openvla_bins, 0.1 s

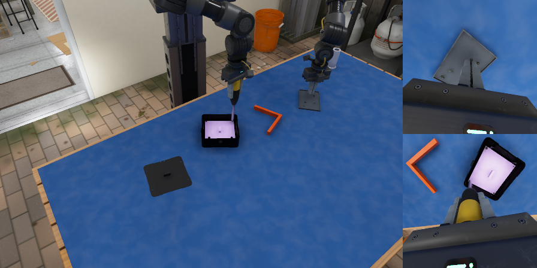R 132 -163 1162, 2 72 69, -77 45 -45, 36. L 520 -204 1394, 1 71 70, 98 -14 13, 2. Base. Camera 873, -2 -72 -70

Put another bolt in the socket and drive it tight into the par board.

128 128 128 128 128 128 0 128 128 128 128 128 128 0 128 128 128
